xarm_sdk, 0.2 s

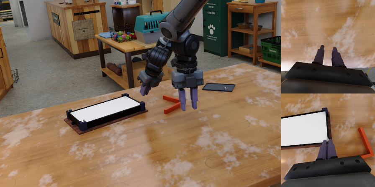R 425 -40 99, 33 -46 -83, -83 -56 -2, 6. L 285 288 152, 0 1 -100, -99 -12 0, 28. Base. Camera 438 1294 583, 0 -94 -35, -99 3 -10
right.set_servo_cartesian([424.7, -39.7, 98.5, -178.7, -34.4, -56.7])
right.set_gripper_position(56)
left.set_servo_cartesian([284.6, 288.3, 152.1, 179.9, 0.5, -83.4])
left.set_gripper_position(250)
base.move(0.0, 0.0, 0.0)

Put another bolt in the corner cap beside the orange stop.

right.set_servo_cartesian([436.6, -32.4, 79.5, -181.3, -35.6, -55.9])
right.set_gripper_position(42)
left.set_servo_cartesian([284.3, 287.9, 152.0, 179.9, 0.4, -83.4])
